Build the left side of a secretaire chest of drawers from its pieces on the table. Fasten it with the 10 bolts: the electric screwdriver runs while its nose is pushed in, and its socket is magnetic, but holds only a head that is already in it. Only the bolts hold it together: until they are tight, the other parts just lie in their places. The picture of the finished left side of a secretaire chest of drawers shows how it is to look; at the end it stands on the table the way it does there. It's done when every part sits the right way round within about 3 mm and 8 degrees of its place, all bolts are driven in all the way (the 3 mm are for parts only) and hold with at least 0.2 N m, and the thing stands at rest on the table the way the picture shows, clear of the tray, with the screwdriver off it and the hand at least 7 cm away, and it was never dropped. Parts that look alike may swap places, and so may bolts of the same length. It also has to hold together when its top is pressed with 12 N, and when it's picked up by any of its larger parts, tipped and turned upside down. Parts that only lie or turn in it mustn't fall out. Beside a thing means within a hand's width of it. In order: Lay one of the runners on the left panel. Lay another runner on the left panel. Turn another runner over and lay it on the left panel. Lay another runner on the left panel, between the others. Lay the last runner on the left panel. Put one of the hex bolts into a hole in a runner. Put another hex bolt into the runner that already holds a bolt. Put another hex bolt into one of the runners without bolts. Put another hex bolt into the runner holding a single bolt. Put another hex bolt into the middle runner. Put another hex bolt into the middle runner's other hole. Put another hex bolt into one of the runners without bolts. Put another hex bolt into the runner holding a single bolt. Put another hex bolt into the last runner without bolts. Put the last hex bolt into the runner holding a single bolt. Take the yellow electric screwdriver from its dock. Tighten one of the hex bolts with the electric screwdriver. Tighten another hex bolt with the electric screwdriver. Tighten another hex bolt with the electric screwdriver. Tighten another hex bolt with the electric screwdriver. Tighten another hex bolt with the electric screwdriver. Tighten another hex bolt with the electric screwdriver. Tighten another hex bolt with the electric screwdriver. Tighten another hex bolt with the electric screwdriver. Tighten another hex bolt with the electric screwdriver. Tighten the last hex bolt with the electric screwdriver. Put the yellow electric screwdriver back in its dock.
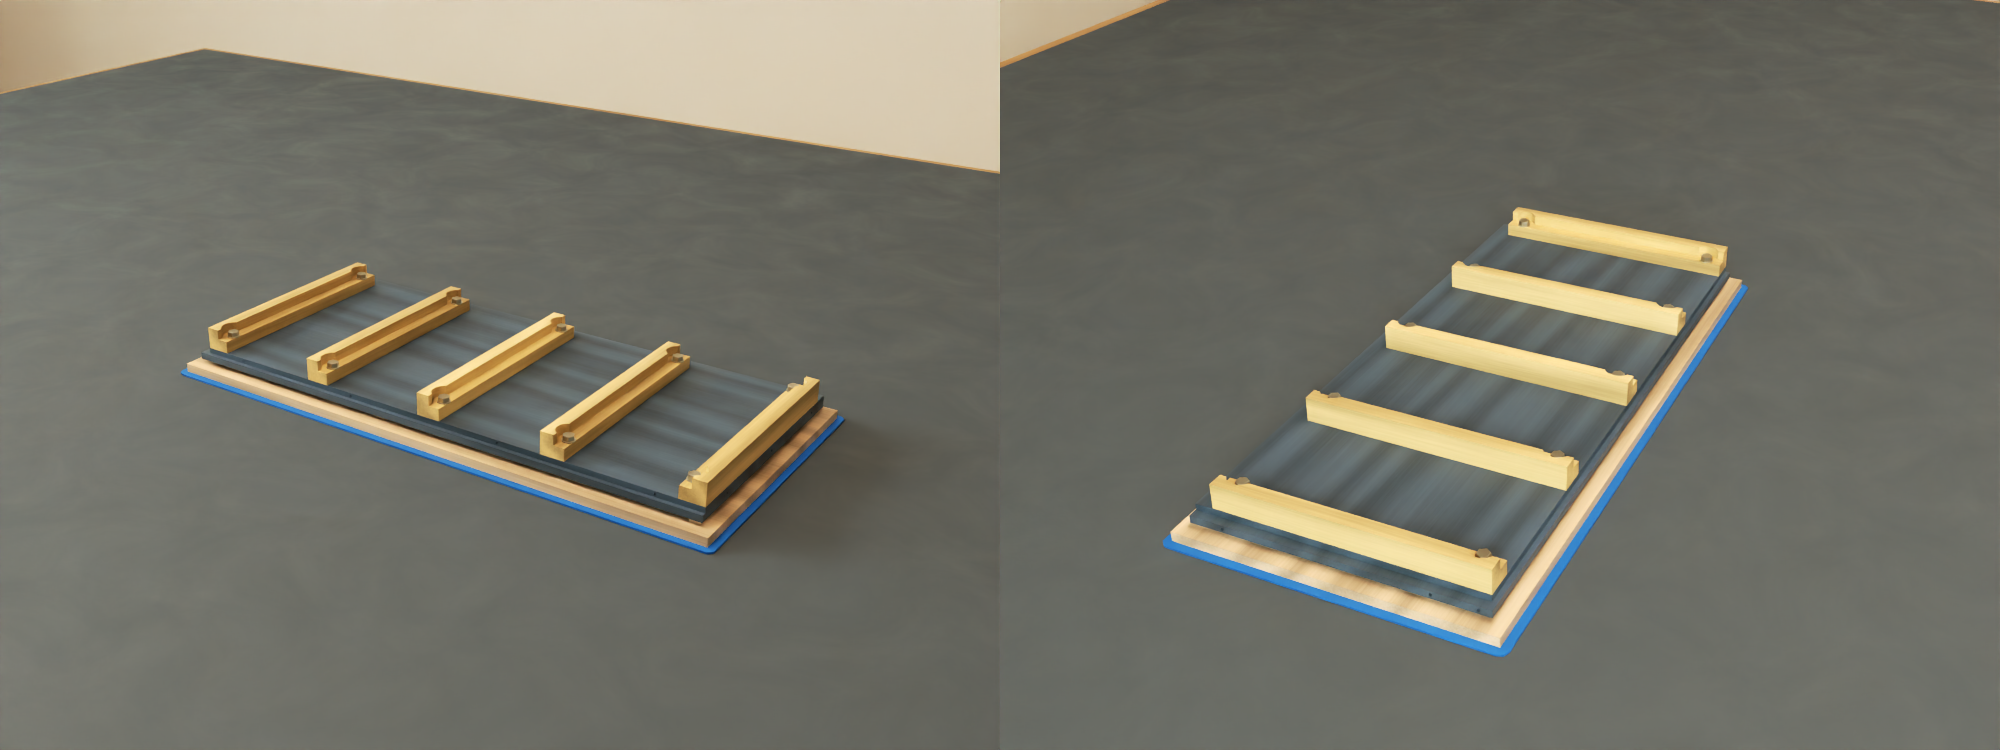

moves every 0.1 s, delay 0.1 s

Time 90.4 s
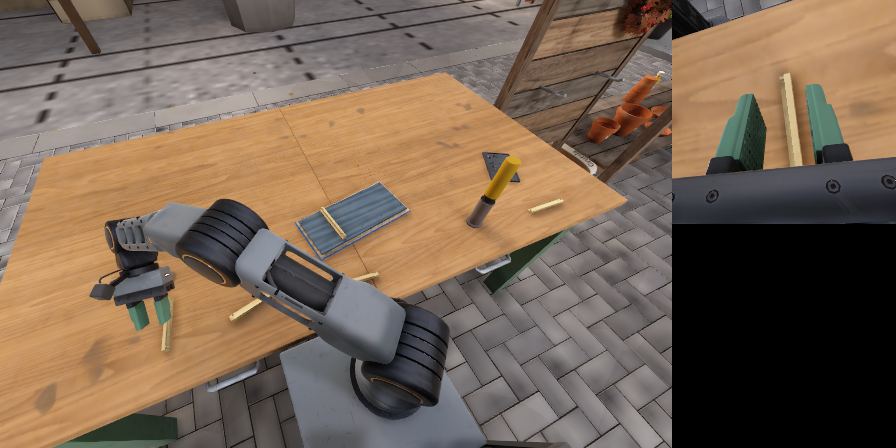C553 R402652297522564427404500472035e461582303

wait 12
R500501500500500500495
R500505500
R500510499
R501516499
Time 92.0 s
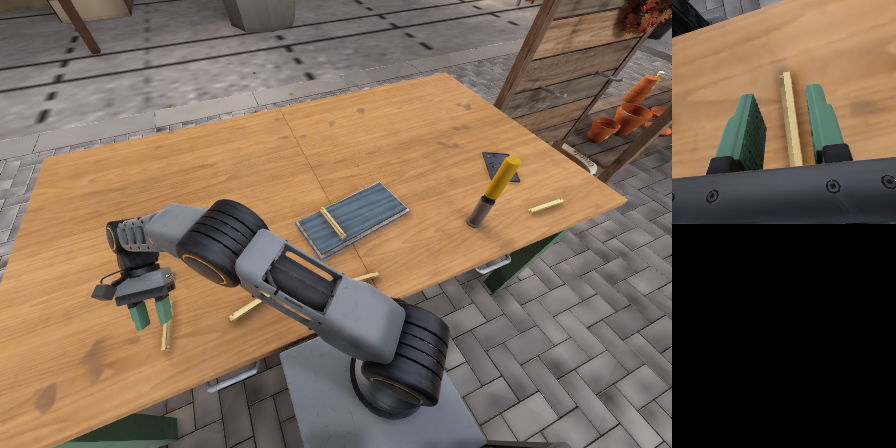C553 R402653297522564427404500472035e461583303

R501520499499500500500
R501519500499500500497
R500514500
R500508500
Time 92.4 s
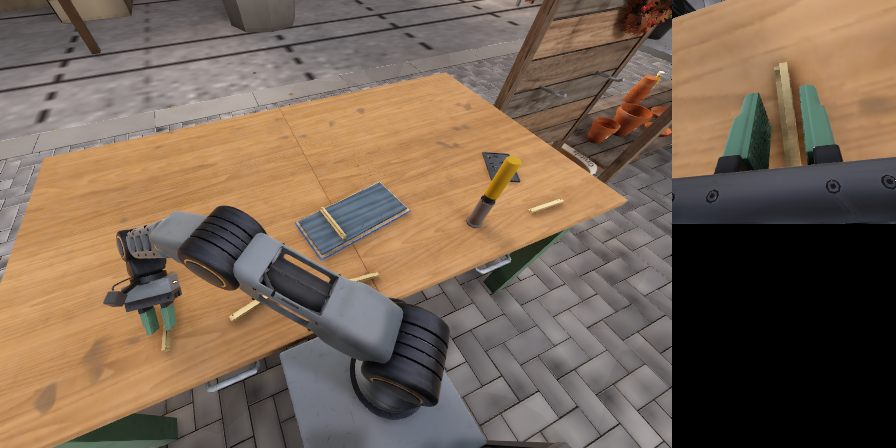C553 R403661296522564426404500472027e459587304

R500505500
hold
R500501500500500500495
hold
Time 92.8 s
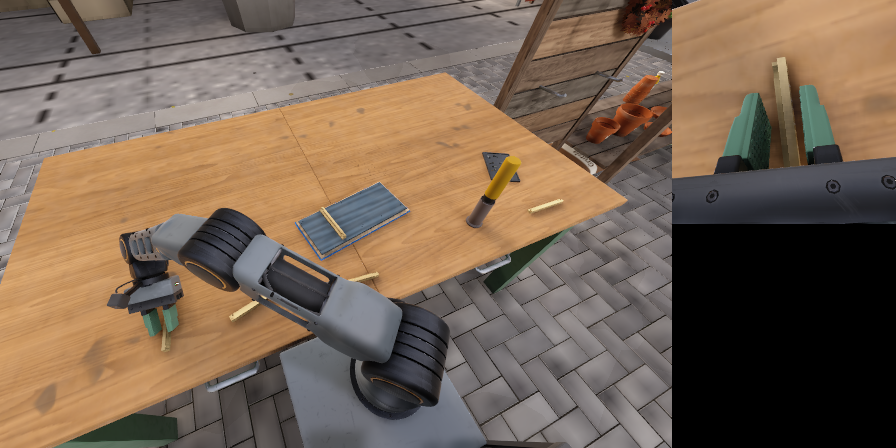C553 R402663296522564426404500472022e459588304

R500500500500500500495
hold
R501499500500500500495
hold
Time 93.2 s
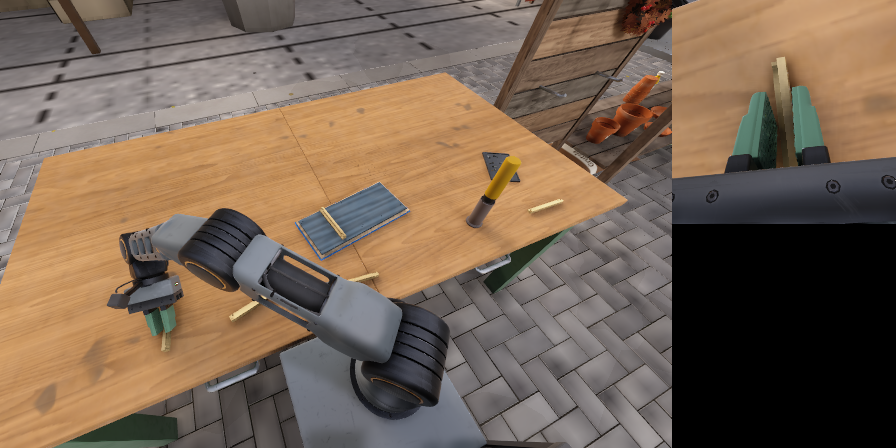C553 R402663296522564426404500472013e459589304

R500500500500500500497
hold
R500500500500500500497
R500500500500500500497
R500500500500500500497
R500500500500500500497
R500500500500500500497
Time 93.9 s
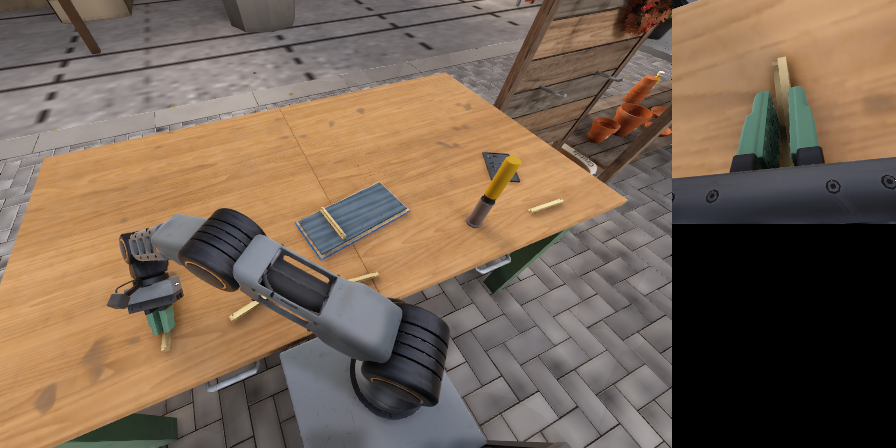C553 R402663296522564426404500472012e459588304

R500500500500500500497
R500500500500500500497
R500500500500500500497
R500500500500500500497
R501500500500500500497
R501500500500500500497
R500500500500500500505
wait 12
R500498500
R501493501501500500500
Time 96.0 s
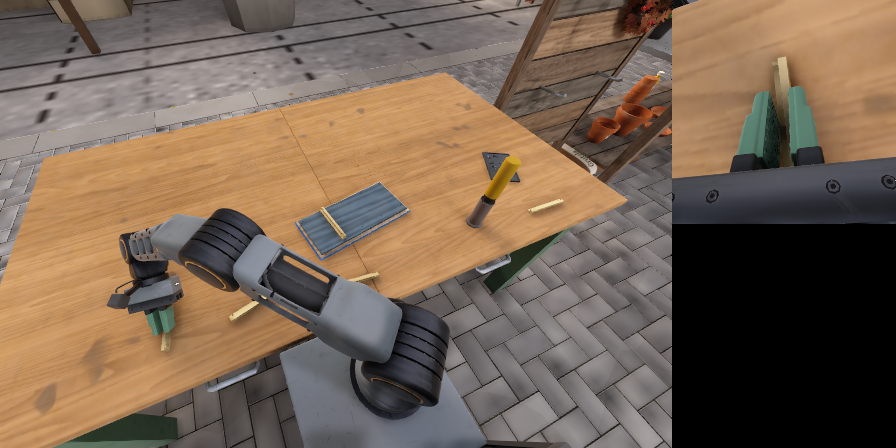C553 R402663296522564426404500472012e459589304

R502488504502501499500
R505483510505504497500
R507480517508508494500
R511481525512512491500
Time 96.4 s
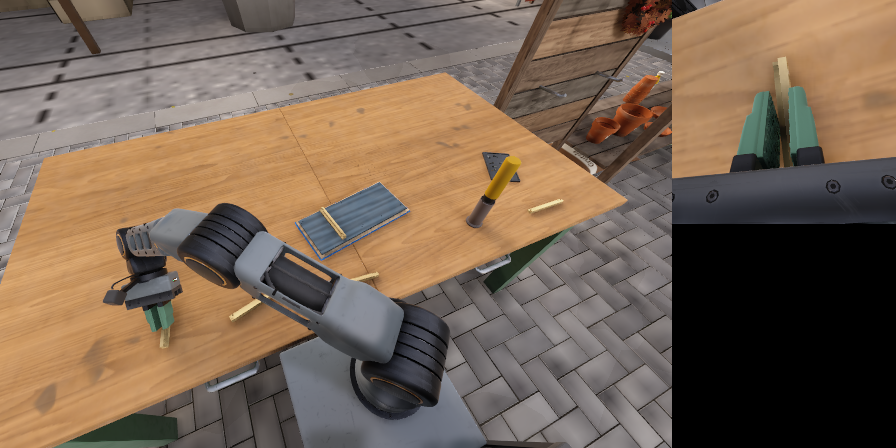C553 R403658298521566428403503475012e461584304

R513485532516515489500
R515487536518517488500
R515489537519518487500
R516491538519518487500
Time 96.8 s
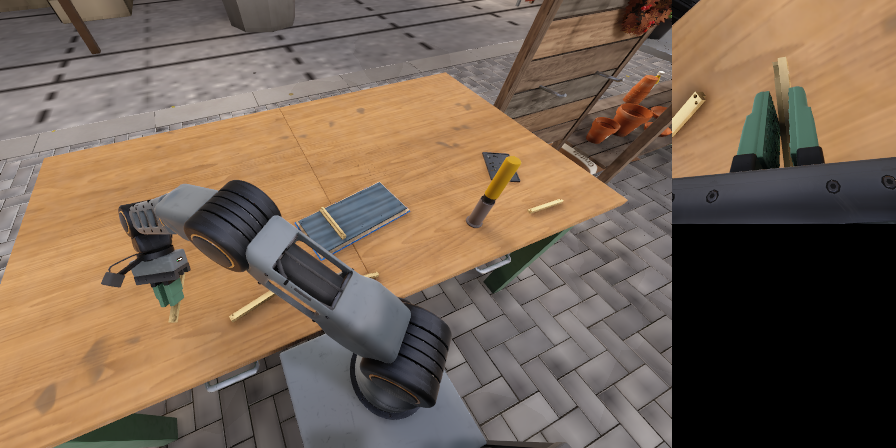C553 R408652311518577439402521498012e467575306

R516493538519517487500
R516493538519517487500
R516493538519517487500
R516494540519518487500
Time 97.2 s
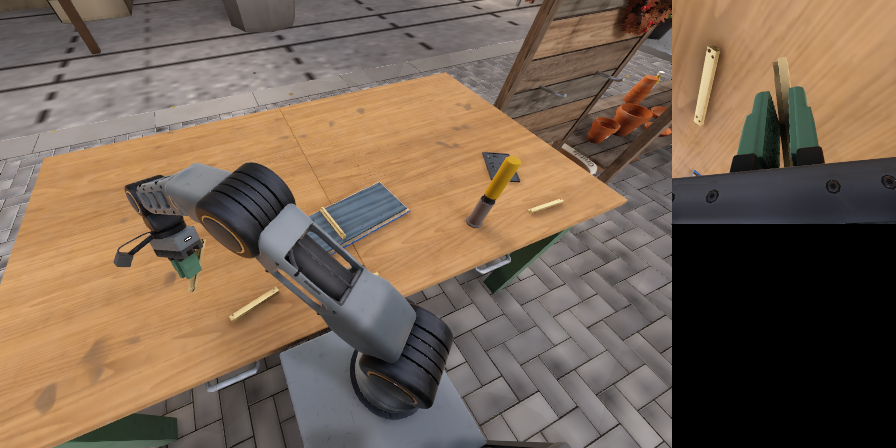C553 R415648327520588457411535531012e472570308

R516496539519518487500
R517498538519518486500
R518498538519517486500
R519499539519517487500
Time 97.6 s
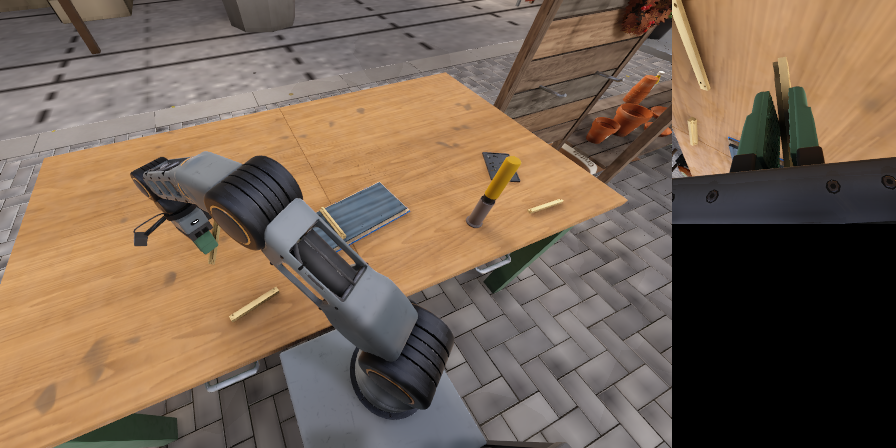C553 R422646344529593476431537562012e473570311

R519500539520518487500
R517502538519517487500
R517504539519517486500
R518505538519518486500
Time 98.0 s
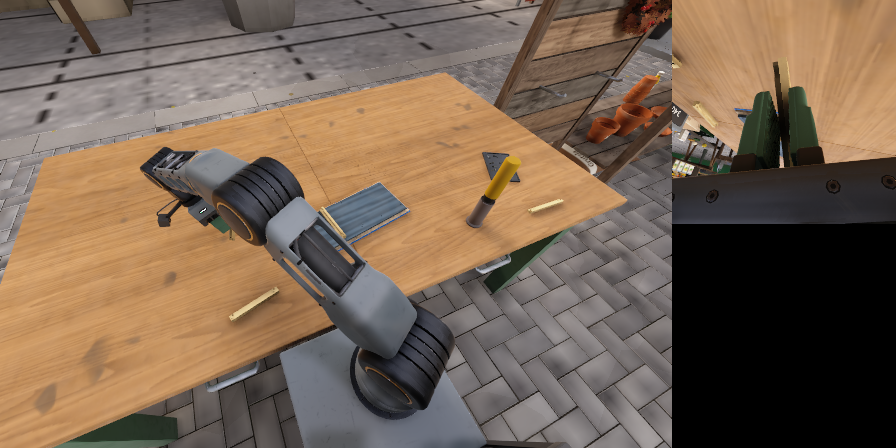C553 R430646360542590493457527586012e473574316

R518506536518517487500
R516508532516515489500
R513512526513512491500
R509515516509508494500
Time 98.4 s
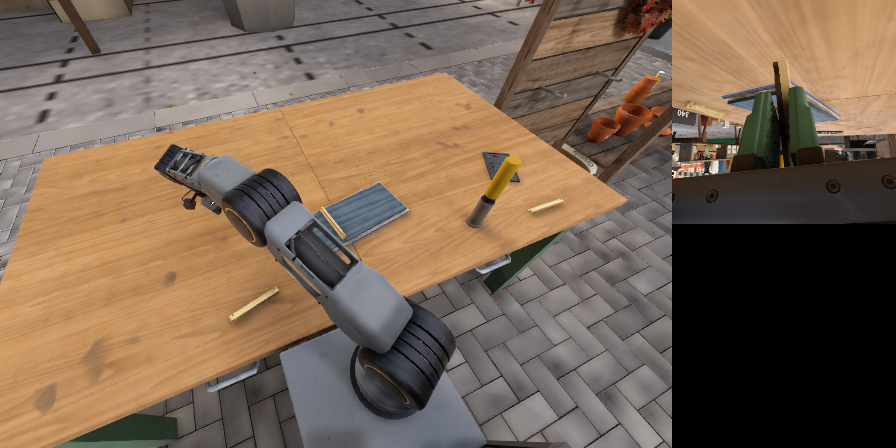C553 R437648376558582503484508598012e471585322

R505517509505504496500
R502514504
R500511501
R500507500
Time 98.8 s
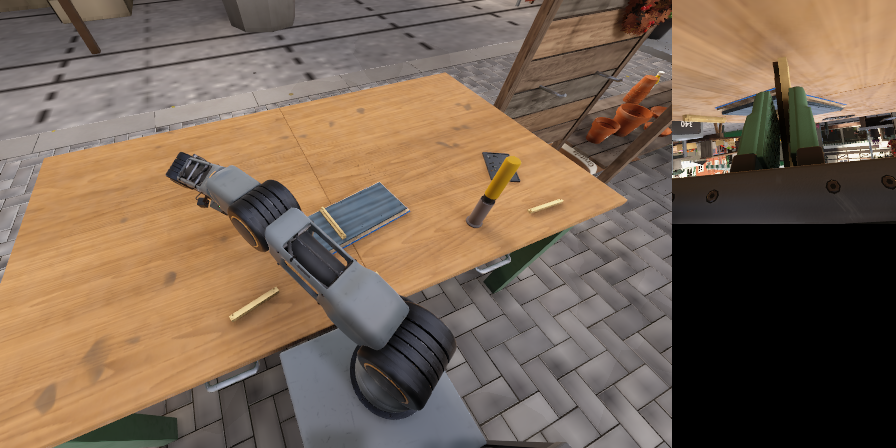C553 R440655380563577505492500600012e470593324

R500504500
R500502500
R500502500500500500524
hold
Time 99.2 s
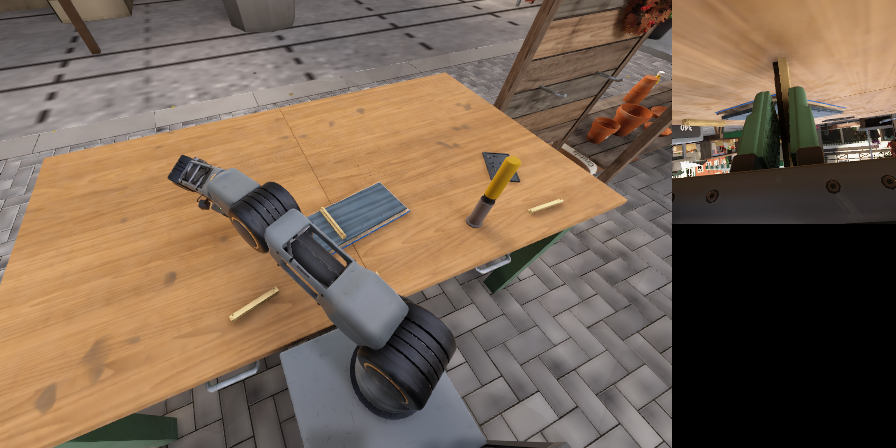C553 R440657381563577505492500600012e469594325

hold
hold
hold
hold
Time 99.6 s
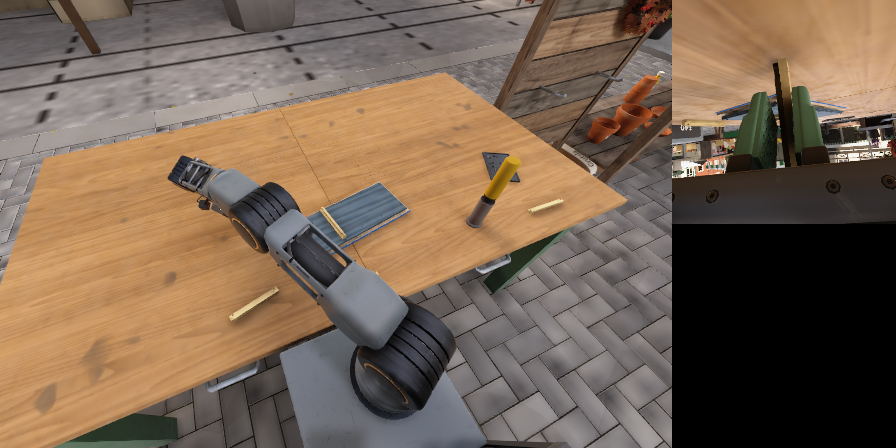C553 R440657381563577505492500600020e469595325

hold
hold
hold
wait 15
R500498499500497501500
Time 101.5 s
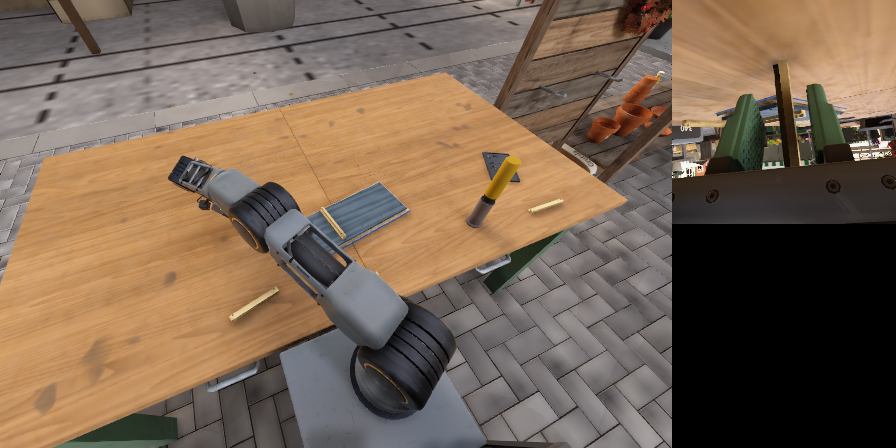C553 R440657381563577505492500600036e469595325

R501497499500492501500
R500495499500486502500
R499496499499481503500
R499495498499477504500
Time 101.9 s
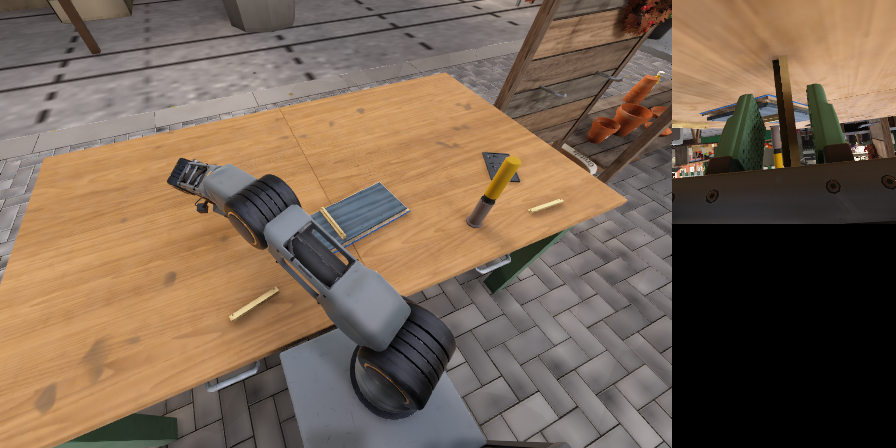C553 R440656380560579514477500597036e470588323

R500496497498475504500
R501497497498475503500
R501498498499475503500
R501499499499475502500
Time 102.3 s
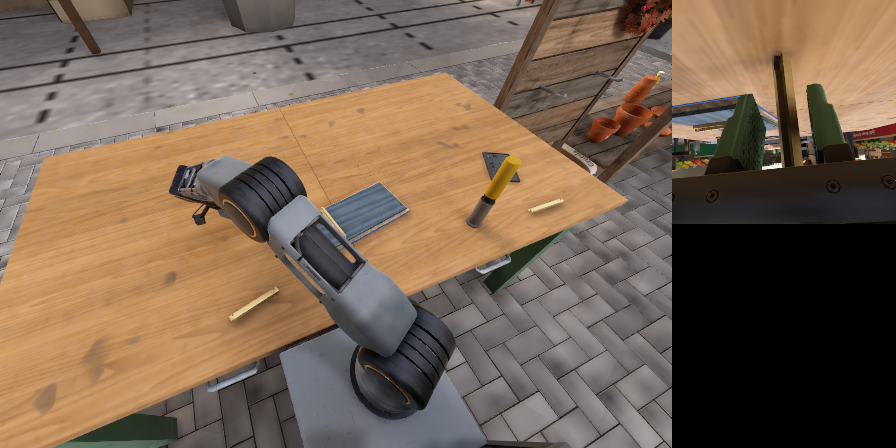C553 R440655379548582532444500583036e474575317

R501499498499474501500
R501500498500474500500
R501499498501475500500
R502500499501475499500
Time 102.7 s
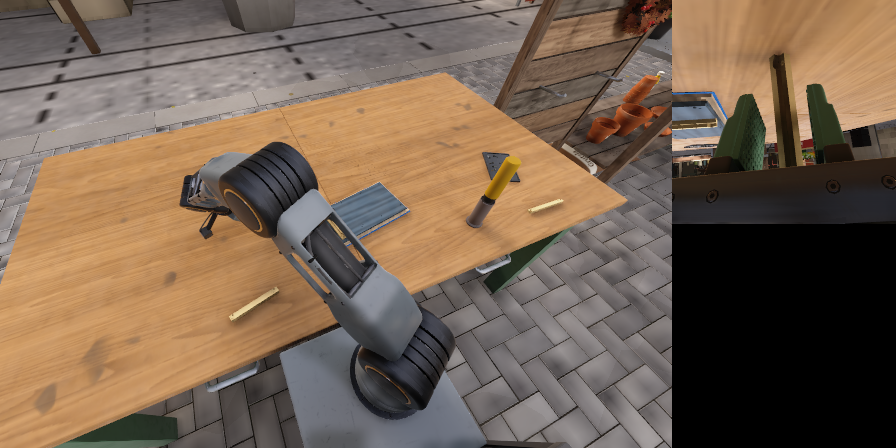C553 R440654379532583547417500556036e479565313

R503501499502475499500
R504502500503475499500
R503503500504475499500
R502504500504477500500
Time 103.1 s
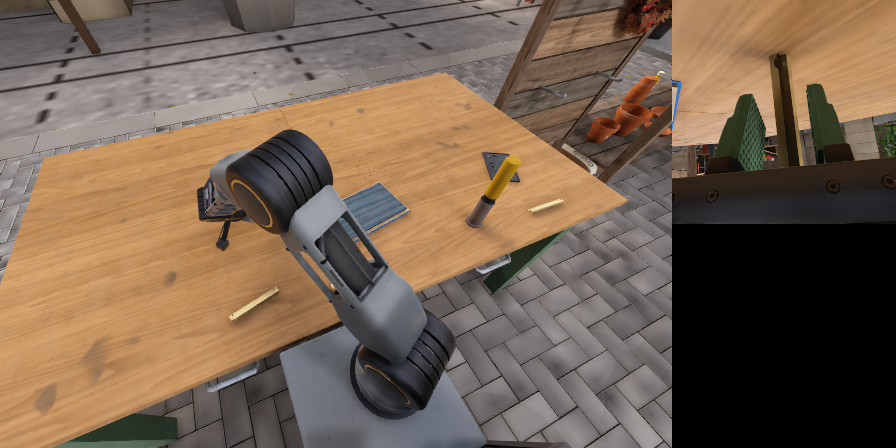C553 R441655378513580558403500522036e484559310

R502504500504479500500
R502503500503484500500
R501502500502489500500
R501501500501495500500
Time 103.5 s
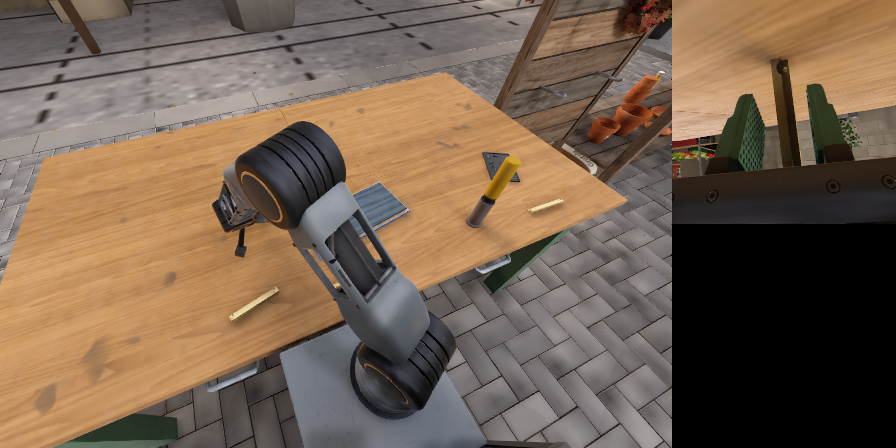C553 R442656378496577563400500494036e487556309

R500500500500499500495
R500500500500500500500
R500500500
R500500500500500500495
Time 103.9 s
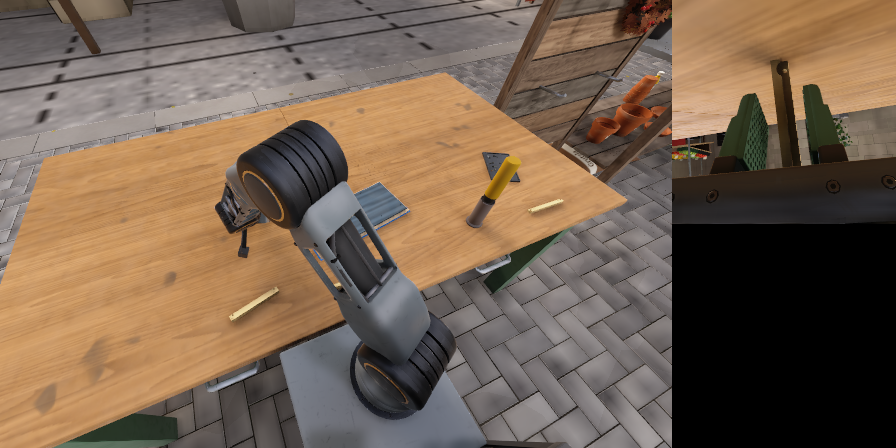C553 R442657378494577564400500492031e488555309

hold
R500500500500500500495
hold
R501500500500500500495
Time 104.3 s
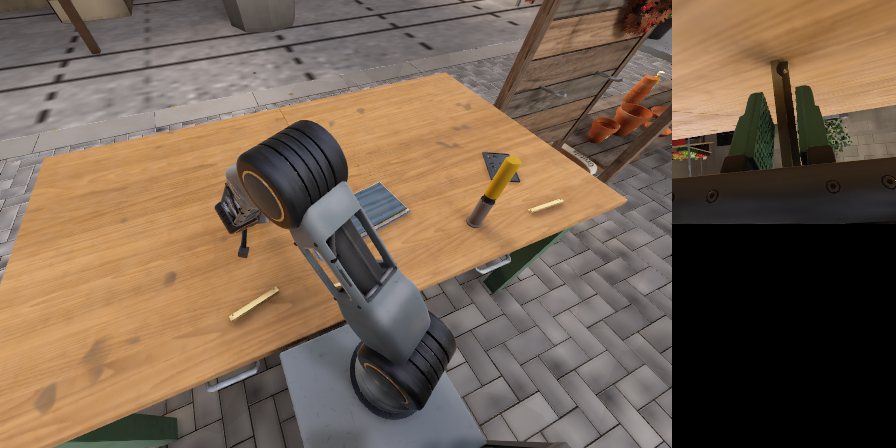C553 R442657378494577564400500492021e488555309

hold
R500499501500500500495
hold
R500500500500500500496
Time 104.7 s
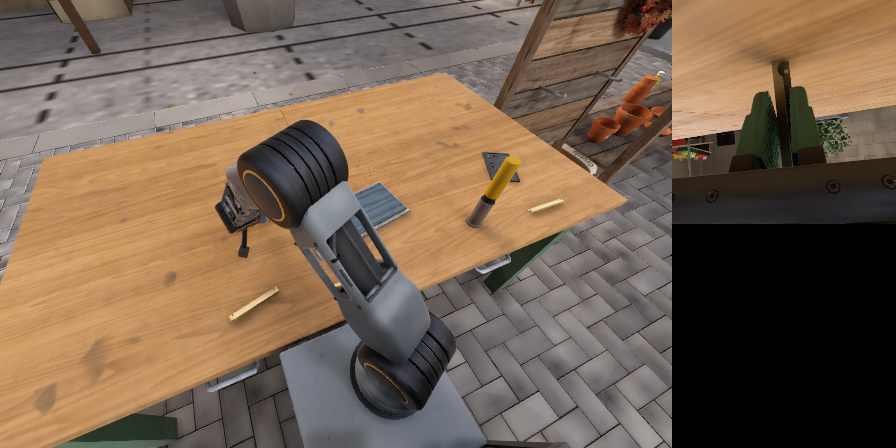C553 R442656378494577564400500491013e488555309

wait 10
R500499500
R500494500
R501488500
R505483501498500499500
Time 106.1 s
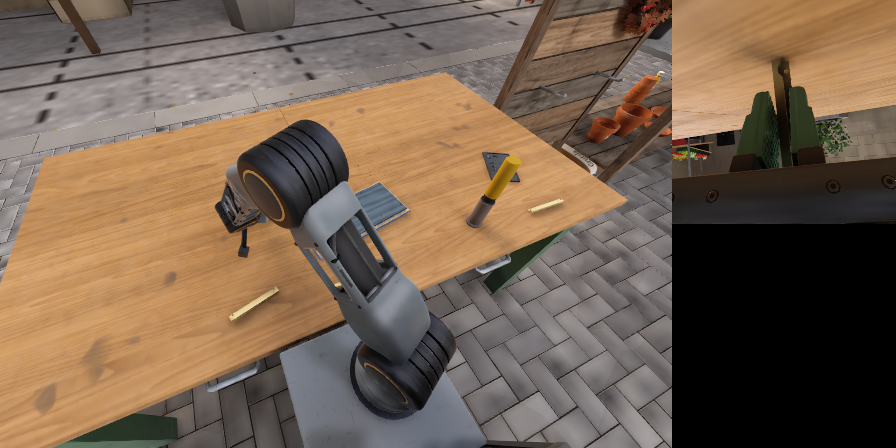C553 R442656378494577564400500491013e488555309

R511482502495499498500
R517485504492498498500
R522490504491498497500
R525495505490497496500
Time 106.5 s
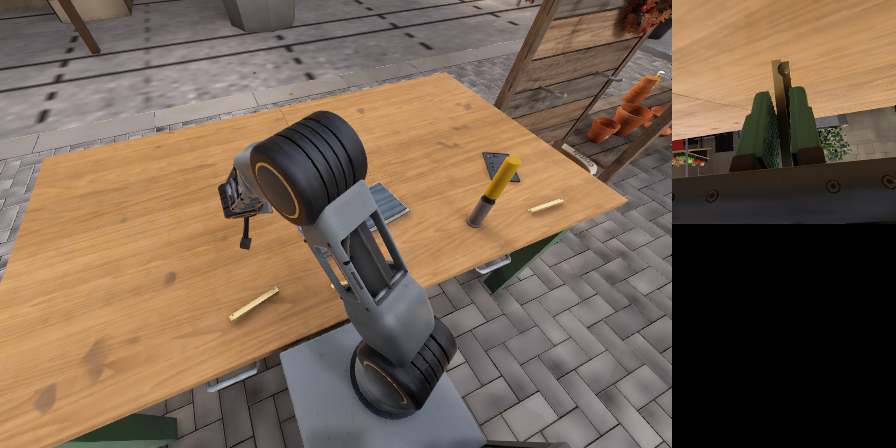C553 R447649379495581558401501490013e494551307

R527496505489497496500
R527497506488497496500
R529497507487497495500
R534498508485496495500
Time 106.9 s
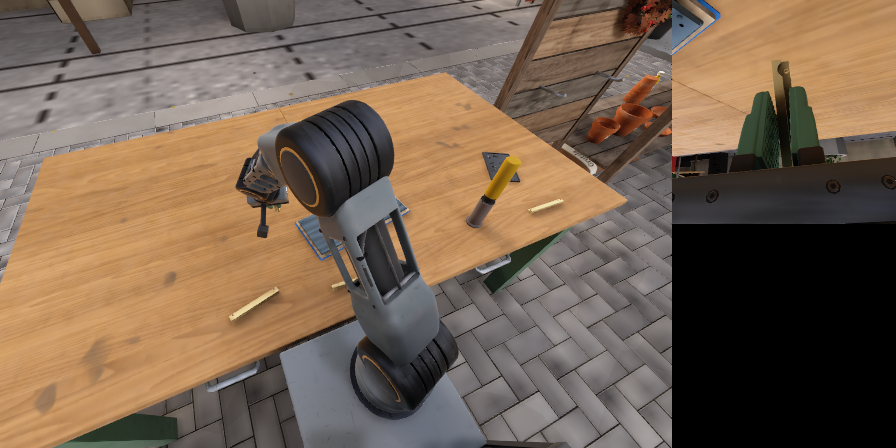C553 R458647381498589545401505485013e500548308

R540498508483495494500
R545498508481495494500
R550499509479495493500
R553499510478494492500
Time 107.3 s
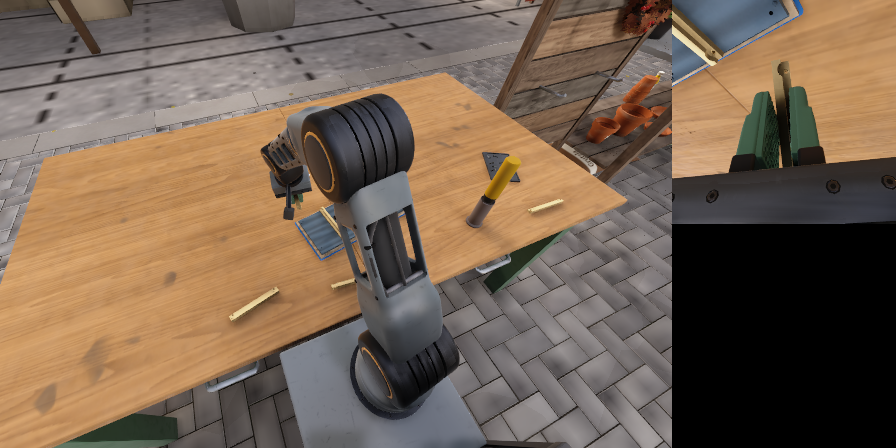C553 R474646385503598522403508478013e506549313

R554500510477493492500
R554502510477494492500
R555502511477494491500
R557503512477494491500
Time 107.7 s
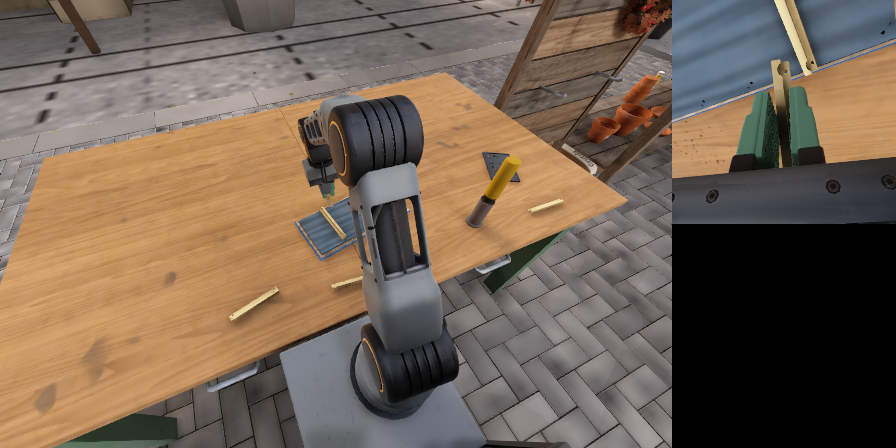C553 R496646389513599490406509466013e512554324

R556503511478494492500
R556504510478494491500
R555504510477493491500
R554506510477493491500
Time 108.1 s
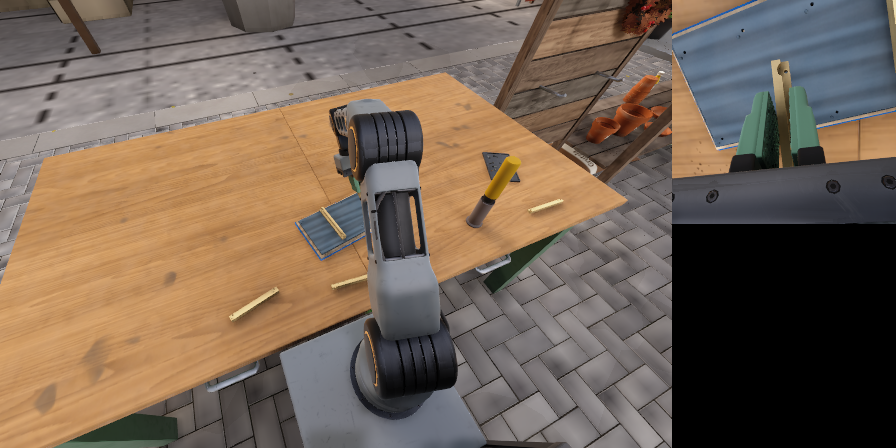C553 R520647394526588460411506456013e518567337

R551508509479494492500
R542511507483495493500
R531514506487496494500
R517515505493498496500
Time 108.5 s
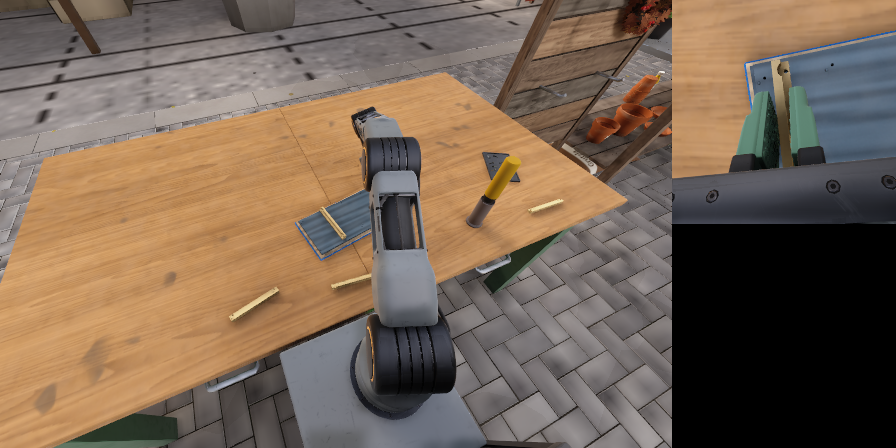C553 R541650397538569438415500447013e525586348

R508516503497499498500
R502512501
R500508500
R500504500
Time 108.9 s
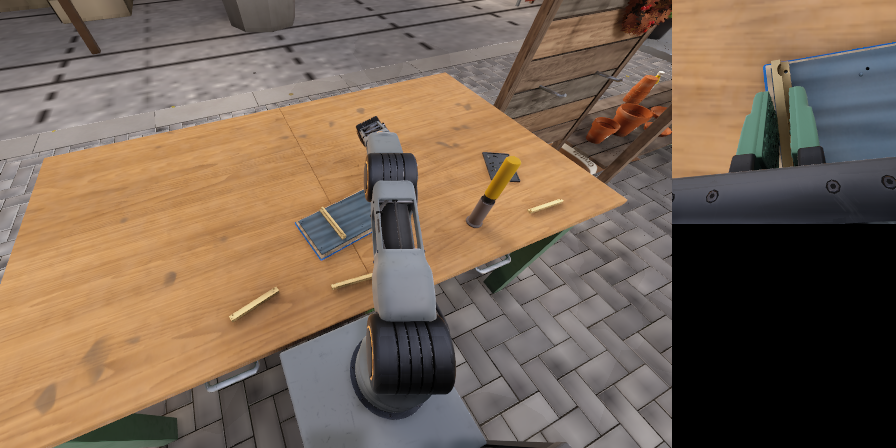C553 R546656399541563434416499446013e526596351

hold
hold
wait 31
R500500501
R500502502500499501500
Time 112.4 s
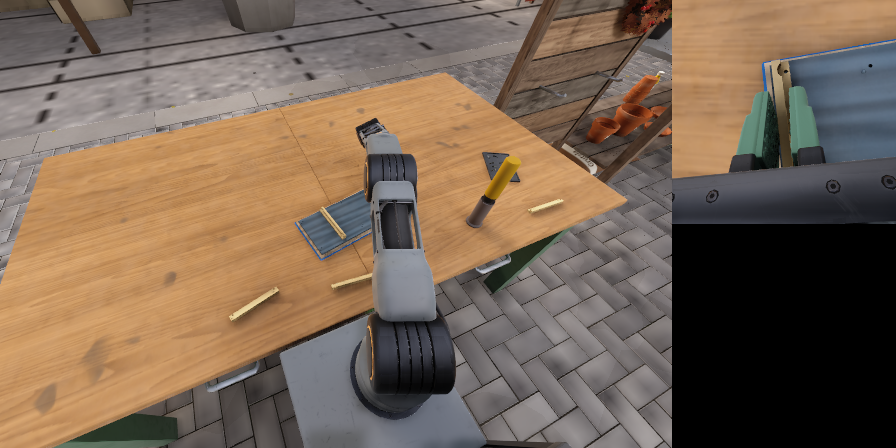C553 R546657399541563435416499446013e526597352

R500504502
R500504501
R500503500
R500503500
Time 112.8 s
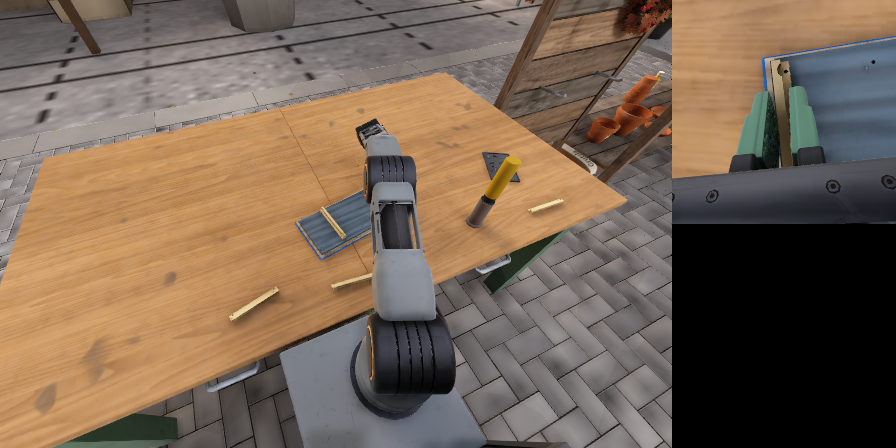C553 R546658399541564435416498445013e526598352

R500504500
hold
hold
hold
